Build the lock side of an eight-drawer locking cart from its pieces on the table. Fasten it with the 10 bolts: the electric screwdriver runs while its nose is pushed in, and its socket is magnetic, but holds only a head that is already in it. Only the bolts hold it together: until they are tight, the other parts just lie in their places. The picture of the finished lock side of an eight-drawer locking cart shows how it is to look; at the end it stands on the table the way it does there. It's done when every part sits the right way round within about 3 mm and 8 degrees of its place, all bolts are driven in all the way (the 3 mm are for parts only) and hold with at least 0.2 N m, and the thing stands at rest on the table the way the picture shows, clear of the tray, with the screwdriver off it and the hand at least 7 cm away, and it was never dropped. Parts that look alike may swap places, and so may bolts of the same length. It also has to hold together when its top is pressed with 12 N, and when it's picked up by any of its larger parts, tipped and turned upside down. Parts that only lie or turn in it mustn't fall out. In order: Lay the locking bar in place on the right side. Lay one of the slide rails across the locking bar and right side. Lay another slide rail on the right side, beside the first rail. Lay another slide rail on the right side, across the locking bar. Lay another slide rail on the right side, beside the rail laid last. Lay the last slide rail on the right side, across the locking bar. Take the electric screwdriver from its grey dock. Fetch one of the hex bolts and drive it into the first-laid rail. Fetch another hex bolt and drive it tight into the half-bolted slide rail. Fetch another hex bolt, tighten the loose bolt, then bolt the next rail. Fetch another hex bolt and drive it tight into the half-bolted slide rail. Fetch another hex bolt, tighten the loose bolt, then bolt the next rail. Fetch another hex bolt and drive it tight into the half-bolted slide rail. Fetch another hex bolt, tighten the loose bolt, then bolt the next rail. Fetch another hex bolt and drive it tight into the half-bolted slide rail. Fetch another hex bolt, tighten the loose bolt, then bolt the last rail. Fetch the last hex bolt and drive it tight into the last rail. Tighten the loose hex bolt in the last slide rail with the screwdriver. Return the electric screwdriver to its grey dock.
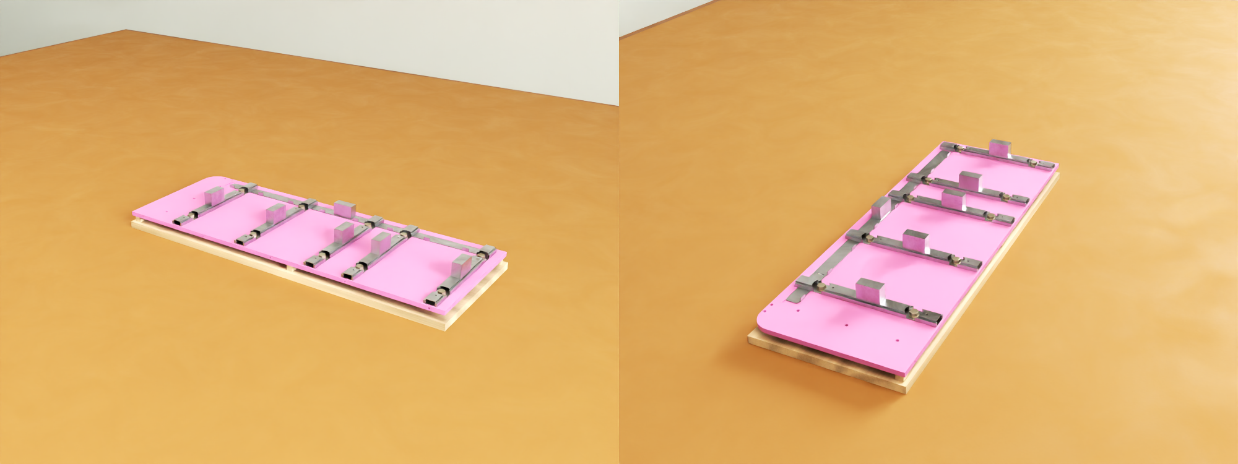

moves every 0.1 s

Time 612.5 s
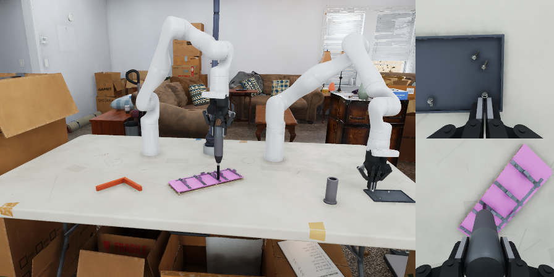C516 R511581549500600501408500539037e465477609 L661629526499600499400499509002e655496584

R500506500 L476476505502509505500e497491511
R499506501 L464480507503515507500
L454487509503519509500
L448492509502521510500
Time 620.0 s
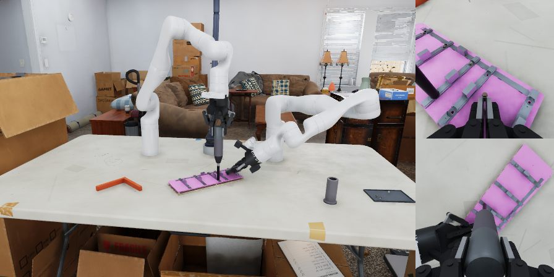C516 R511580549501600500408500539037e465477609 L522628562427561532540499592002e654551545

R496476505
R491482516
R484490529
R481500535
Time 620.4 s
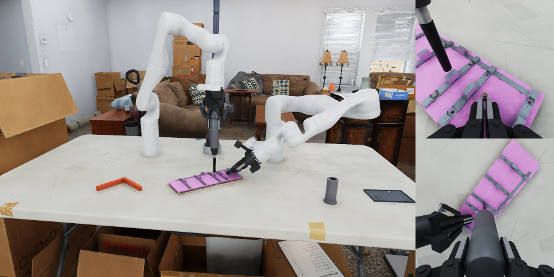C516 R507574556500600501408500539037e460472615 L522628562427561532540500592002e654551545

R484505529
R490508519
R496509508
R499506501
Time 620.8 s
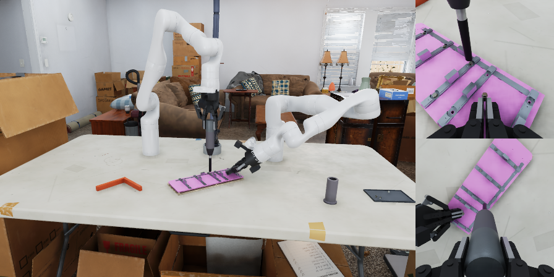C516 R503578564500600500408500539037e455469621 L522628562427561532540499592002e654551545

hold
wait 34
R500499500
R500500501
R500501501
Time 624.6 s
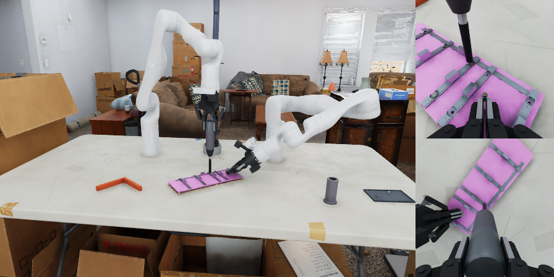C516 R503579564500600501408500539037e455469620 L522628562427561532540500592002e653551545

R500502501
R500501500
R500501500
R501501499
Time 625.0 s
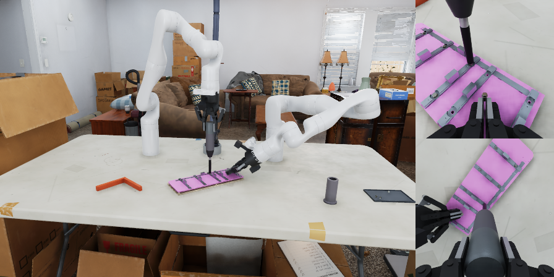C516 R503580565500600501408500539037e456469620 L522628562427561532540500592002e653551545

hold
hold
hold
hold
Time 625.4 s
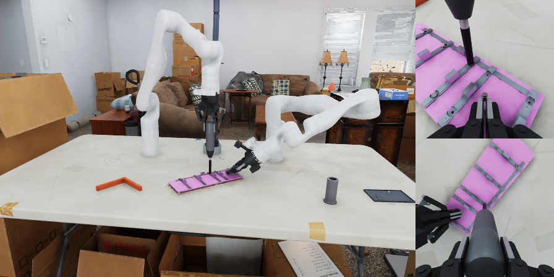C516 R503580564500600501408500539037e456469620 L522628562427561532540500592002e653551545

hold
hold
hold
hold
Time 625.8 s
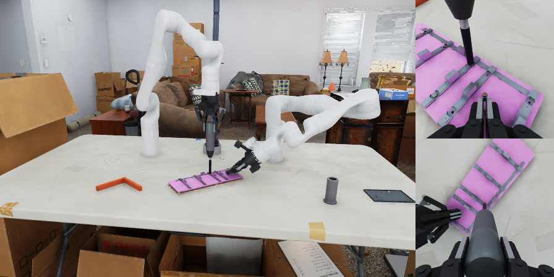C516 R503580564500600501408500539037e456469620 L522628562427561532540500592002e653551545

hold
hold
hold
hold
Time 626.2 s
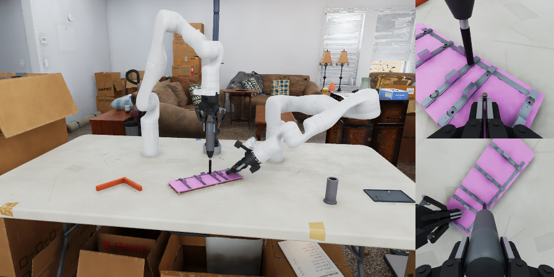C516 R503580564500600501408500539037e456469620 L522628562427561532540500592002e653551545

hold
hold
hold
hold
